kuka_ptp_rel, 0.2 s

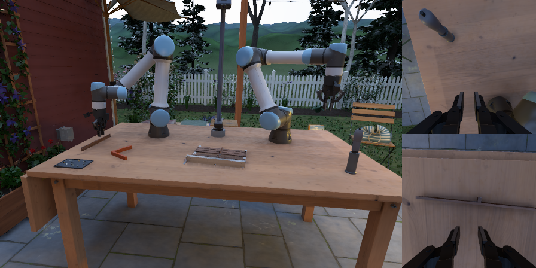R joints -69 -5 138 136 91 -160, 314 -708 84, 0 -5 -100, -100 -3 0, 33. L joints -54 -28 119 91 90 -61, 338 573 290, -1 0 -100, -13 -99 0, 18. Camera 1563 51 470, -95 -11 -28, -11 99 1

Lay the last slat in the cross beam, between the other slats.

R: PTP_REL {A1 -4.35, A2 3.89, A3 -3.15, A4 -1.23, A5 -1.10, A6 -1.06}
R: GRIP(29.8)
